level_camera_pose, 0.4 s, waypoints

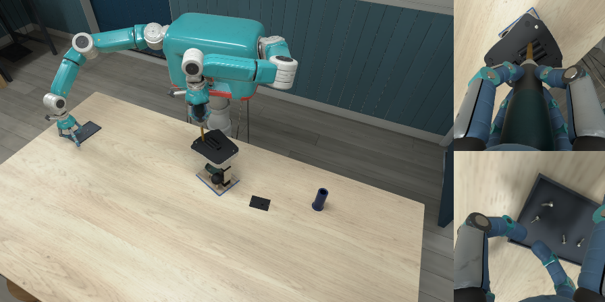R -781 1047 1070, 0 100 0, 81 0 58, 12, tips 0 -13 111, 94 0 111, 0 13 111, -92 0 112. L -108 718 836, 2 100 0, -80 2 60, 22, tips 0 17 123, 16 0 123, 0 -19 122, -18 0 122. Base. Camera 1079, -1 74 67, 100 1 0
R305762517500600500581500558012t500500500i500500500m500500500r500500500 L473680459502600500420502560022t500500500i500500500m500500500r500500500 B500500500

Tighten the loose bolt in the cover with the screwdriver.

R305762518500600500581500558012i503500497r496500496 L466682461501600500420501560008t501479487i469492478m500533477r529492482
